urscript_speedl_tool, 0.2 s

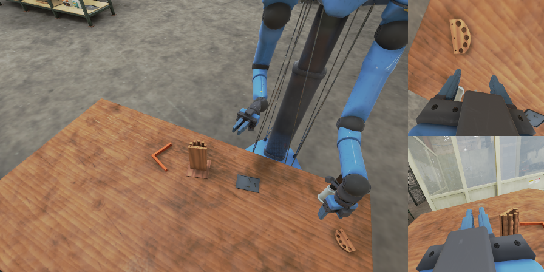R 141 686 623, -60 -4 -80, -80 -1 61, 16. L 515 874 318, 2 100 -9, -100 2 -2, 68. Base. Camera 1724, -1 76 65, 100 1 0

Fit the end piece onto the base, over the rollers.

speedl(in_tool([0.000, 0.000, 0.000, 0.00, 0.00, 0.00]), a=5) # right
rq_move(212) # right
speedl(in_tool([0.155, -0.125, 0.081, 0.02, -0.22, -0.45]), a=5) # left
rq_move(71) # left
set_base([0.000, 0.000, 0.00])
